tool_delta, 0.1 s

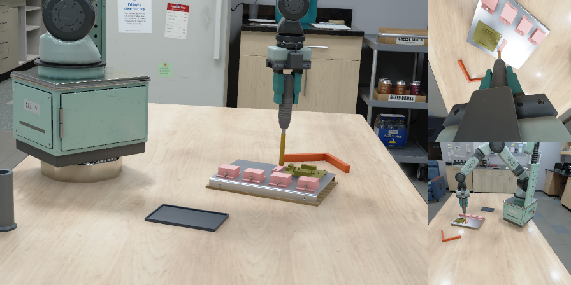R 185 302 1673, 0 100 1, -95 0 -32, 31. Camera 502, 1 24 97, 100 -4 0

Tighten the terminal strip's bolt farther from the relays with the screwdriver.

R514501501501491500469
